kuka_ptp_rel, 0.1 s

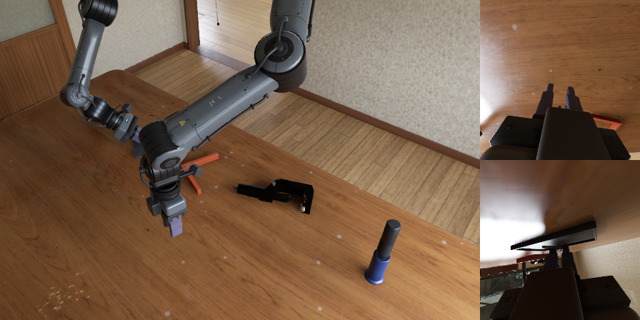R joints 28 24 -67 41 -72 16 141, 253 -148 781, -45 65 -62, -82 -57 0, 11. L joints 53 30 -79 60 -66 -22 96, 511 246 879, 0 0 -100, -29 -96 1, 27. Torso joints 779. Base. Camera 901 782 1664, -58 -48 -66, -63 77 0

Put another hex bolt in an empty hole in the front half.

R: PTP_REL {A1 -0.57, A2 1.23, A3 1.07, A4 2.67, A5 -0.29, A6 -1.00, A7 1.14}
R: GRIP(0.0)
